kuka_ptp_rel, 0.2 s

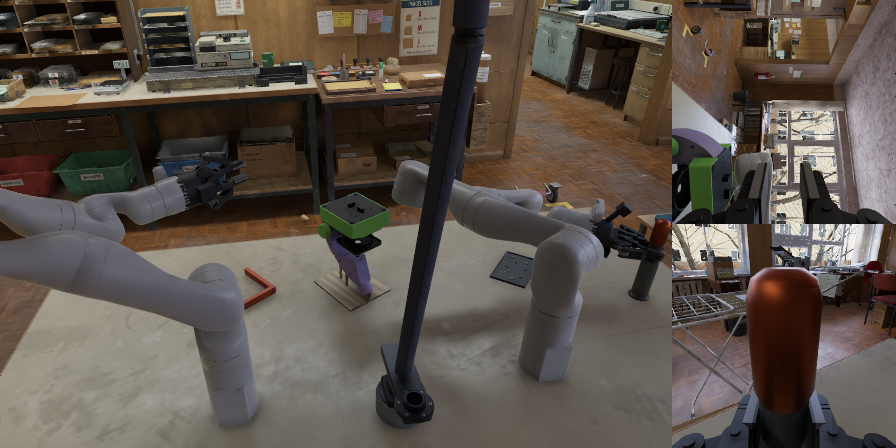R joints 29 90 72 122 -1 28 -105, 243 -691 138, -54 -82 -17, -84 55 0, 29. L joints -102 56 -78 137 -62 42 52, 399 292 369, 58 -82 1, 1 1 100, 23. Camera -644 199 813, 86 -11 -50, -14 -99 -3

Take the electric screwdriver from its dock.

R: GRIP(0.0)
